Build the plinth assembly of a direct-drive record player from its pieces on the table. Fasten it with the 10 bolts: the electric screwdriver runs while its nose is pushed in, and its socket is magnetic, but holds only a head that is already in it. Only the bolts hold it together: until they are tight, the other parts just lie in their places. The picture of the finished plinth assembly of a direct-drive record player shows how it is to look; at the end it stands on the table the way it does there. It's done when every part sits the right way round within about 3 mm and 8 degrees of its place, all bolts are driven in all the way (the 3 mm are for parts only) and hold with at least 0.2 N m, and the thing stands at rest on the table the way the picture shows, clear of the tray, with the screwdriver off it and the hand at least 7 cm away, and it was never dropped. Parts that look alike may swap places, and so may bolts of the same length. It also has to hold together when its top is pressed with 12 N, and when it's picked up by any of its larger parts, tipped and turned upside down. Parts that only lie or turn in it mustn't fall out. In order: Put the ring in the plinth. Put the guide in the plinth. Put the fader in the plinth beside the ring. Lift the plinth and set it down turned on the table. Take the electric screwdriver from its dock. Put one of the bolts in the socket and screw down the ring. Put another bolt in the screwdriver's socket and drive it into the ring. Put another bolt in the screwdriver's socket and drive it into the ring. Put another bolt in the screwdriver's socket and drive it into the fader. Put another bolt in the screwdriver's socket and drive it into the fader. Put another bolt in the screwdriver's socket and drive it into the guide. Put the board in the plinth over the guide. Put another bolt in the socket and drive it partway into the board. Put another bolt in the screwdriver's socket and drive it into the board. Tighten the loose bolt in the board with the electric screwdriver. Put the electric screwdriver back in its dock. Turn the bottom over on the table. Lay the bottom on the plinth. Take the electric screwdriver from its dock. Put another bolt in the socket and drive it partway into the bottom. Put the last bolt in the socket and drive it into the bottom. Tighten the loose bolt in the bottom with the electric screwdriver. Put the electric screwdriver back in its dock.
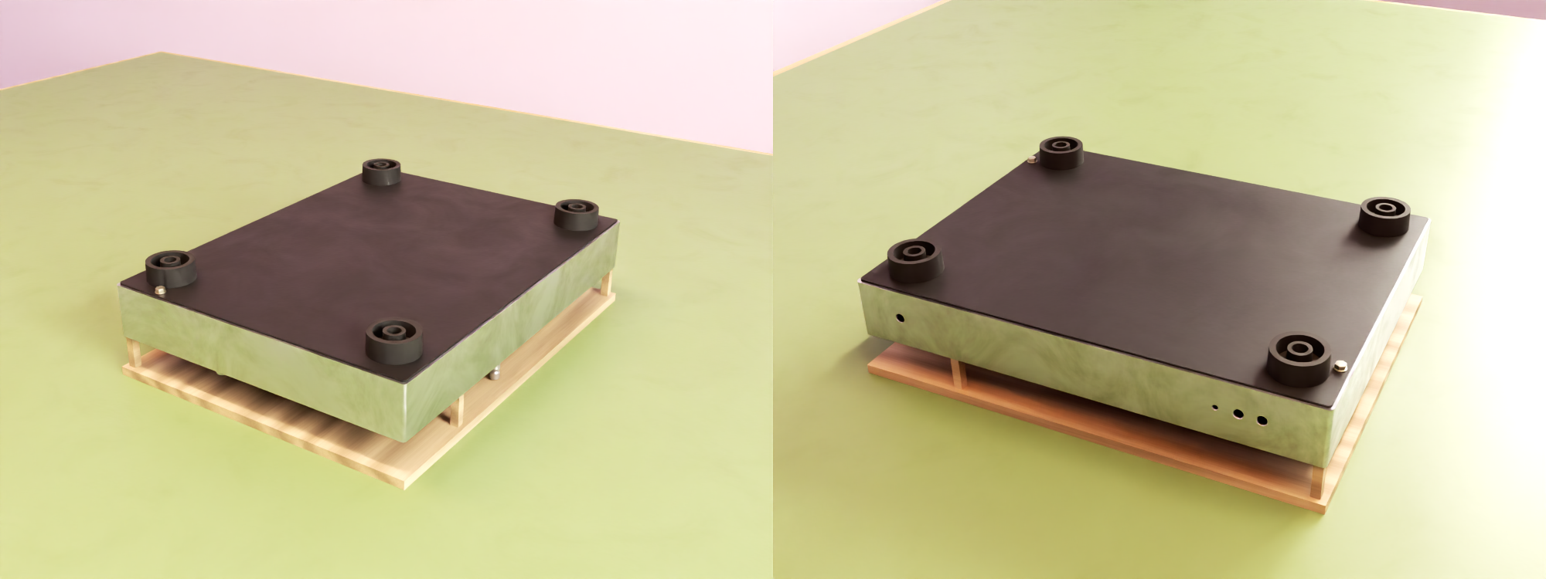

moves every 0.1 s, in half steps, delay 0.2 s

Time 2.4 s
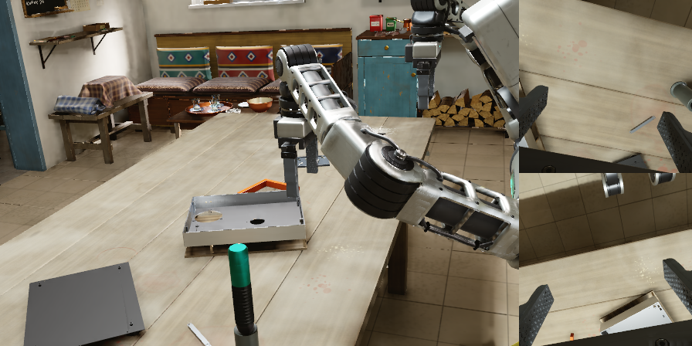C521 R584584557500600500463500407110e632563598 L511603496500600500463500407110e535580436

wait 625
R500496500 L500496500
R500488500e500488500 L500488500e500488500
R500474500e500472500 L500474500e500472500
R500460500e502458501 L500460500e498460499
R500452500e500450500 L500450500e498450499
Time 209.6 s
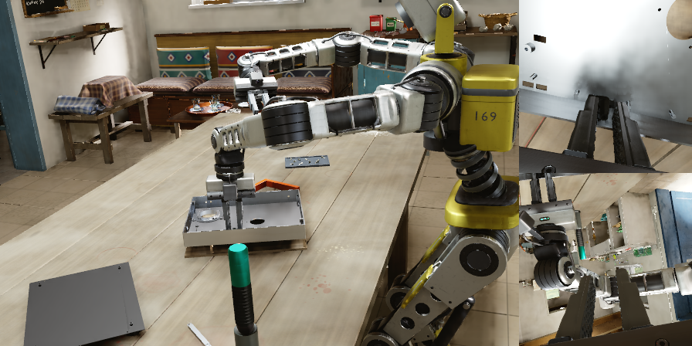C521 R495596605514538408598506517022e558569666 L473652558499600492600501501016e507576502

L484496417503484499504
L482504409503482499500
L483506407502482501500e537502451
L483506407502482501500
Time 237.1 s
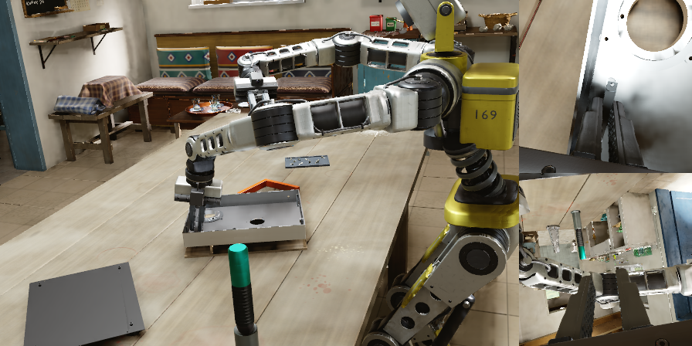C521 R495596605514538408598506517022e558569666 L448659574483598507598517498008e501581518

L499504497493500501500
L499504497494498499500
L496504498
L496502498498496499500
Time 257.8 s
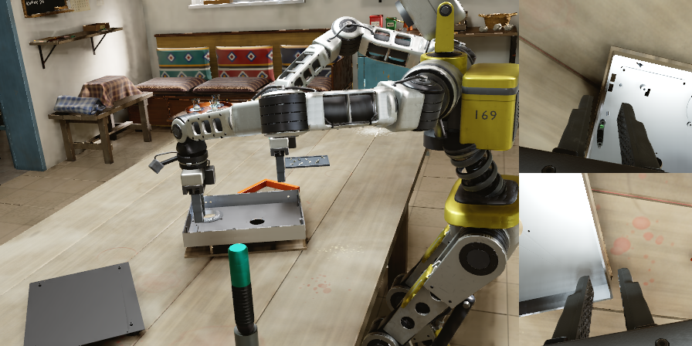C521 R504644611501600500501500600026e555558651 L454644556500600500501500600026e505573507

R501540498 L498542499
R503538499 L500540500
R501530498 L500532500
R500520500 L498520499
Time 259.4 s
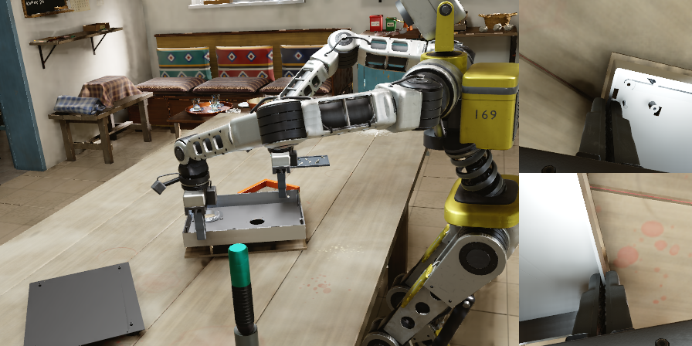C521 R504656610500600499500501600003e553567651 L454656556500600501501499600003e504577509

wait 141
R502488501 L501488498
R502472501 L501474498
R499450502 L498452499
R498432504 L496432498
R498430504 L498430499
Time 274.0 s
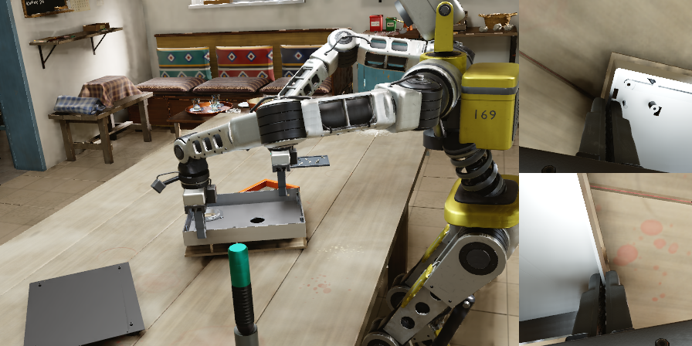C521 R504653610501600499500501600003e554564652 L454653556501600501501499600003e504576508

R500440504 L498440499
R501456503 L498458499
R499470502 L499472497
R499482502 L499484497
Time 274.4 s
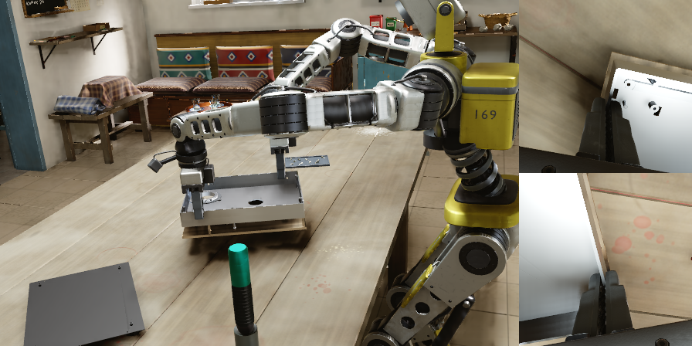C521 R504640610500600499500501600003e556558653 L454641556501600501501499600003e505571507

hold
hold
hold
hold
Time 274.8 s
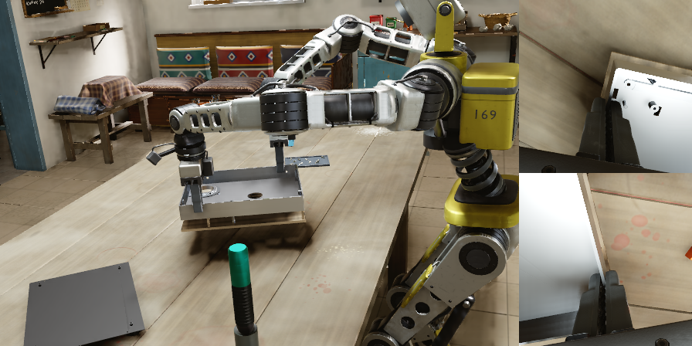C521 R504638610501600499500501600003e556557653 L454639556501600501500499600003e505571506

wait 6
R500494500 L500494496 B500500503
R499494493502498501500 L502494486499500502500 B499500514
R493494477504494502500 L505496462499496502500 B497500531
R491494458502490501500 L511496436497490501500 B495500547
R491494449502488501500 L518494426497488501500 B494500558
R495496455501490503500 L520494436497490501500 B494500563
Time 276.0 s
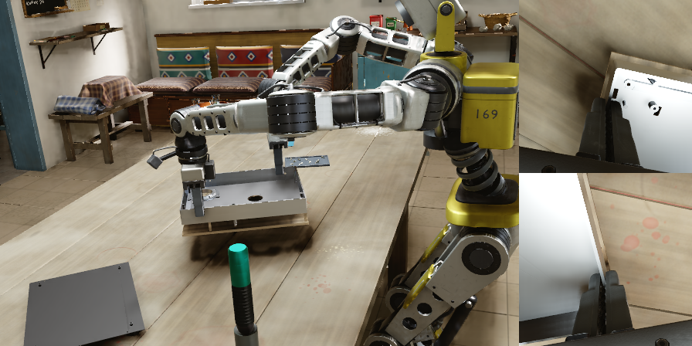C521 R502638600501600500490500600003e550558644 L457639541501600501491499600003e516571492

R500496473501494503500 L515494459497494501500 B495499561
L506494487 B495499553
R498494517501504503500 L492494516497504501500 B496500539
R496494536501510503500 L478494541497510501500 B498500521
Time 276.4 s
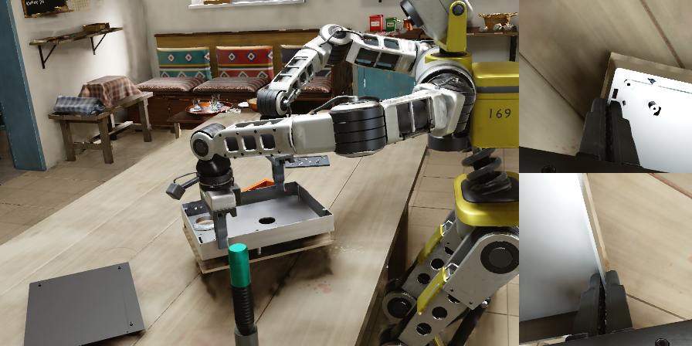C521 R503638570501600500466501594003e541560626 L474639502500600501466499594003e541572470

R494496550501512503500 L465496559497514501500
R494496555501514503500 L464496565497514501500
R498494541502510501500 L477496549498510499500
R499494520502506501500 L490494520498506499500
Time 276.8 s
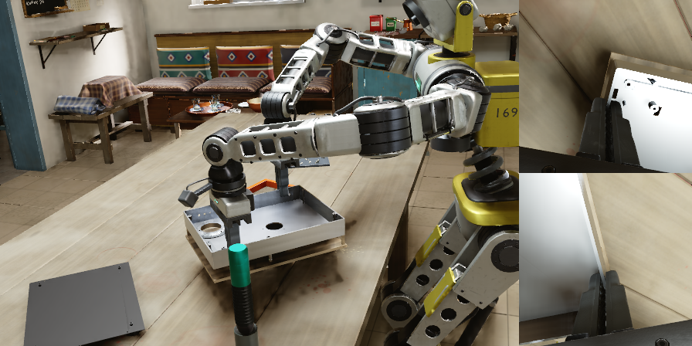C521 R503638572500600499467501594003e540558631 L474638504500600501467499595003e538572474

L498496504
L500496500
R500496504
hold
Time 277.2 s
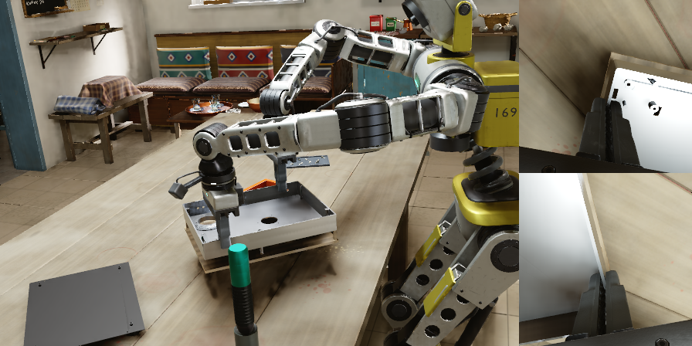C521 R503638576500600499470501596003e540557633 L472638509500600501471499596003e535572477

L500496500
hold
R500496500500500500500 L503496499500500500500
L503496499
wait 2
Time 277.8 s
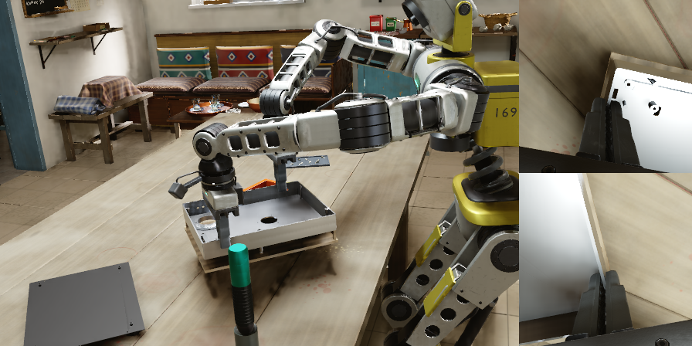C521 R503638576501600499470501595003e540557633 L472638509500600501470499596003e535572477

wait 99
R501496503 L502496501
R498500517501494503500 L514498511497494501500
R493504537501486503500 L530502521497486501500
R489504550501480503500 L542504533499480502500
R488506557502476501500 L547508540500478500500
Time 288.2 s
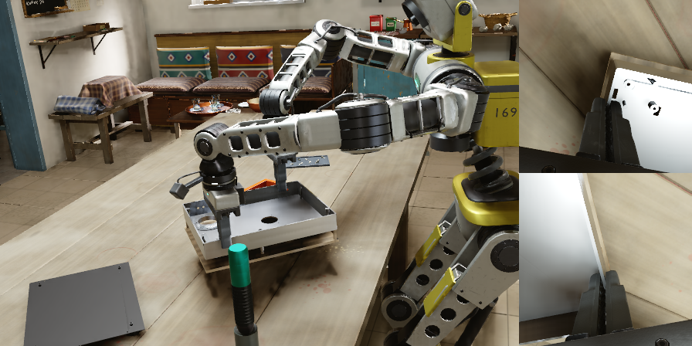C521 R503638577500600499469501595003e540557634 L473639510500600501469499595003e536572476

R487508558502476501500 L548508543498476499500
R488508561499476502500 L547506545498476499500
R487508558499474502500 L549504546499474502500
R488508557501474503500 L553506546500474500500
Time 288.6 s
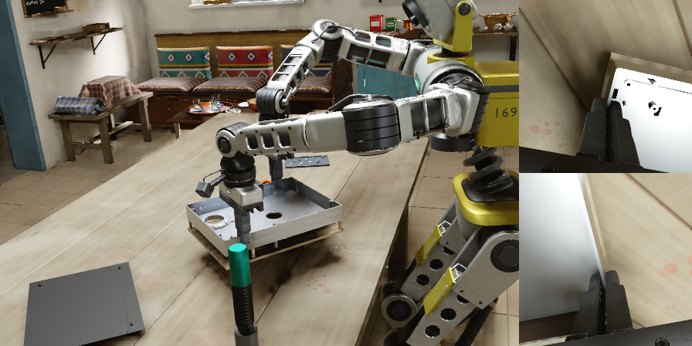C521 R500640589500600500453500588003e540558644 L482641518499600501453499588003e538572473

R487508554502474501500 L553506548498474499500
R484506552502474501500 L554504550498474499500
R485506550501474503500 L552504554500474500500e489492514
R485508550501474503500 L551506556500474500500
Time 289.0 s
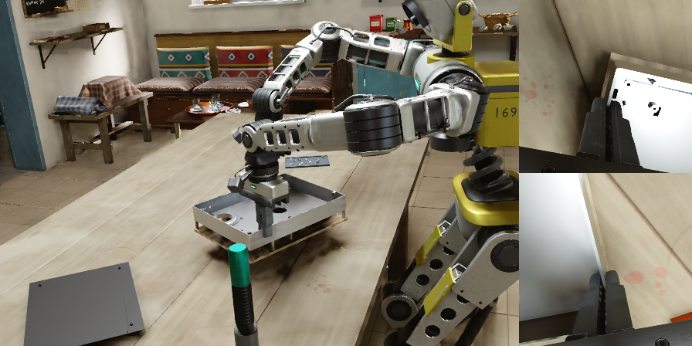C521 R497643602500600499436501577003e542560653 L493643528498600500437499577003e539572473

R484508548502474501500 L552508558499474497500
R485506546502474501500 L552506558501474498500
R486508542502474501500e504506520 L553508561500474500500
R486508542501474503500 L550510562500476500500
